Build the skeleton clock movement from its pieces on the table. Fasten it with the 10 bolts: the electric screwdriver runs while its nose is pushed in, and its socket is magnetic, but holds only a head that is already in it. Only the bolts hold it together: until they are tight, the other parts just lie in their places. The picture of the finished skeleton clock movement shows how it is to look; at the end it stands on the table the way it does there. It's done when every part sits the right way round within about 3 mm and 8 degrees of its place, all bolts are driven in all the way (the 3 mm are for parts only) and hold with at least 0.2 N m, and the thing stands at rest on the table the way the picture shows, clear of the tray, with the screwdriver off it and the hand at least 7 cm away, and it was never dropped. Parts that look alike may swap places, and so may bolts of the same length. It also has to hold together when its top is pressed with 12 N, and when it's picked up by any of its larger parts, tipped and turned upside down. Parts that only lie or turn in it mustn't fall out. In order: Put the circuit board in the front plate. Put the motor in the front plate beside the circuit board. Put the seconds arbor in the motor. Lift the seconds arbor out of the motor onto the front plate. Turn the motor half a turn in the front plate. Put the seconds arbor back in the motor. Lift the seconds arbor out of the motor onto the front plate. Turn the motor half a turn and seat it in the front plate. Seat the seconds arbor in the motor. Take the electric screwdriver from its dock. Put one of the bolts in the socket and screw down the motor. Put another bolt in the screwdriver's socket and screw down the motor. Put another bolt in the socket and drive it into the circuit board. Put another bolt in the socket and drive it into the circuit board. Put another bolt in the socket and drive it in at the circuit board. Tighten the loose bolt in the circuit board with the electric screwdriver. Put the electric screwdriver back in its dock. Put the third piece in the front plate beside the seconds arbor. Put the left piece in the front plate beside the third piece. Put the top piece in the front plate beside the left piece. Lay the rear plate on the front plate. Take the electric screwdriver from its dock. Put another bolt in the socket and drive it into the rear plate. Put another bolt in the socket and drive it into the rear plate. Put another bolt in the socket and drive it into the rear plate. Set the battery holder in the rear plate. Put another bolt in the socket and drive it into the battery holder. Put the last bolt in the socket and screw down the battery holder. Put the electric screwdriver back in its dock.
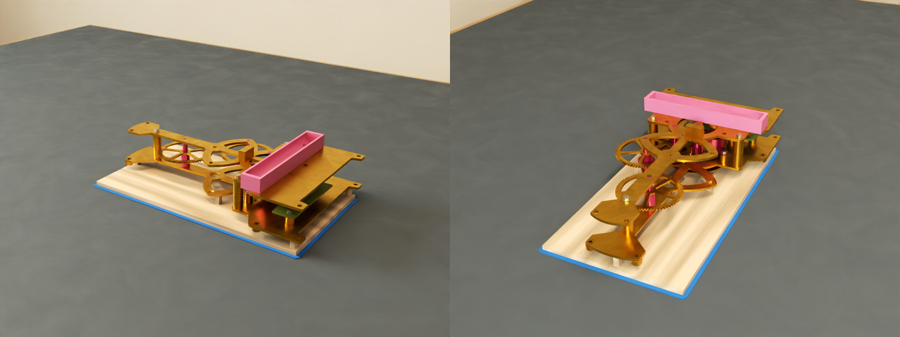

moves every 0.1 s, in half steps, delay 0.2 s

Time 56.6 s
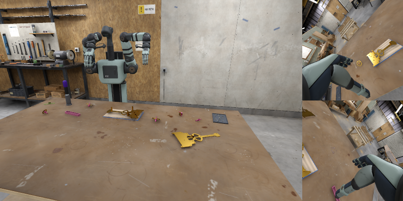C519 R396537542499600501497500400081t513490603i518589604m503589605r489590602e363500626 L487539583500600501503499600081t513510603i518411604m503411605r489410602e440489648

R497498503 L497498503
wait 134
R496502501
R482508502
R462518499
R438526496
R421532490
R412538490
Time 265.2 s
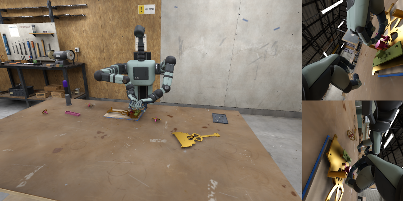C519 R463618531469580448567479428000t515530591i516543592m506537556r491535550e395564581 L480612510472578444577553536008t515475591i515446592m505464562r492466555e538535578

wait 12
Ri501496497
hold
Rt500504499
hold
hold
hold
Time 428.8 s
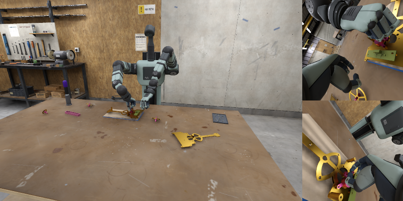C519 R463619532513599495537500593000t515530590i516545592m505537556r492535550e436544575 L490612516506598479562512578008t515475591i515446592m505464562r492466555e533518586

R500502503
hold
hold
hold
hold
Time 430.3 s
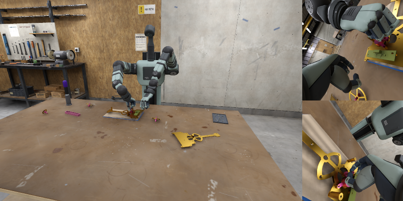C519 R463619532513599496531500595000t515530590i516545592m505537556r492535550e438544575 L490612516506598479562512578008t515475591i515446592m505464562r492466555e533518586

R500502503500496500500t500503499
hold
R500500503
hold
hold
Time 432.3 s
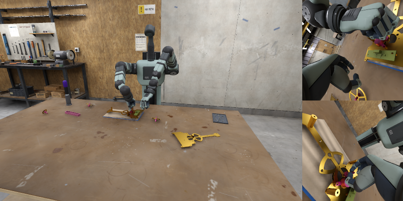C519 R463619532512599497516501599000t515531590i516545592m505537556r492535550e441546574 L490612516506598479562513578008t515475591i515446592m505464562r492466555e533518586

hold
hold
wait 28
Rt500502499i500499499
Rt501500500i500499500
Rt500499500i500501500
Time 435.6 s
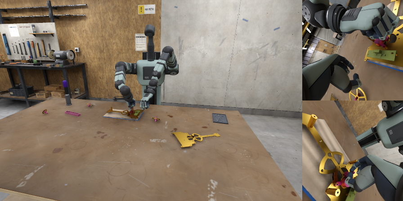C519 R463619532512599497516501599000t515531590i516545592m505537556r492535550e441546574 L490612516506598479562513578008t515475591i515446592m505464562r492466555e533518586

hold
Rt500498500i500502500
Rt500498500i500502500
Rt500495500i500505500
Ri499506500m500500503r500499503
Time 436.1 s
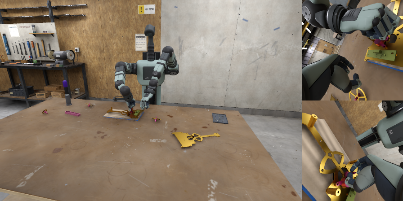C519 R463619532512599497516501599001t515529590i516547592m505537556r492535550e441546574 L490612516506598479562512578008t515475591i515446592m505464562r492466555e533518586

Rt500498500i499505500m500500505r500499504
Rr500499504
Rm500500503r500500503
hold
Rm500500501
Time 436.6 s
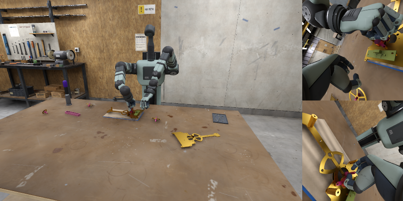C519 R463619532512599497516501599007t515526590i515553592m505537561r492534555e441546574 L490612516506598479562513578008t515475591i515446592m505464562r492466555e533518586

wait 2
R501494504
R499480504
R497466503
R496464504
R497470506
R499482504
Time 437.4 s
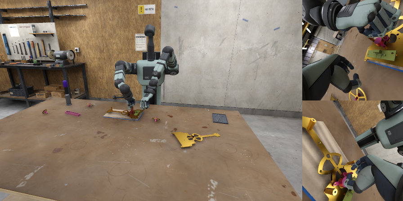C519 R462615532512599497516501599007t515526590i515553592m505537562r492534555e440542575 L490612516506598479562512578008t515475591i515446592m505464562r492466555e533518586

hold
hold
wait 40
Rt500499500
R501498501500508500500i500501500 L501500504500500503500
R503500503500520500500 L499502507497498509500
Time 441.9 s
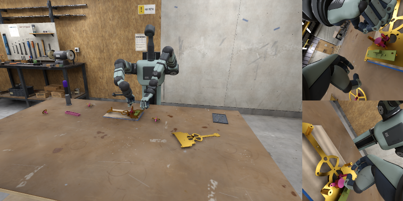C519 R462612533512599497516501599007t515526590i515553592m505537562r492534555e440541575 L490612516506598479562512578008t515475591i515446592m505464562r492466555e533518586

R503500503499538499500 L497504509496496513500
R501498504499552499500 L497504511493496519500
R501498504499562499500 L496504516492496523500
R504498504499568499500 L495504517492496523500
R504498504497570500500 L496506518493496524500
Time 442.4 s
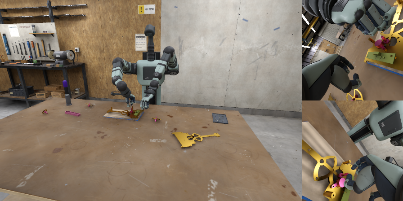C519 R462612533511599493546501589008t515525590i515554592m505537562r492534555e433536578 L489613518496597476558522579008t515475591i515446592m505464562r492466555e537519584

R503498503497570500500e452468526 L498508517492496526500
R503498503499570499500 L496508516492496526500
R503498503497568497500 L495506517492496526500
R504498501496568499500 L495504514491496524500
R507498501497570500500 L495506514492496523500
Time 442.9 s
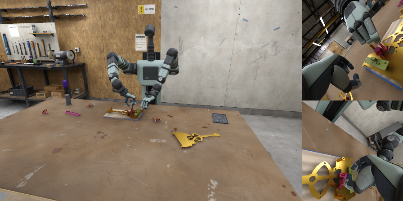C519 R463612532504599486591502542008t515525590i515554592m505537562r492534555e420527586 L486615522475592469547540579008t515475591i515446592m505464562r492466555e543523580

R507500501499570499500 L496508516493496524500
R504500501499570499500 L496506516492496526500
R503498500497562500500 L497506514492496523500
R503498500497550500500 L497506511493498519500
R504498501497538500500 L497504509496498513500
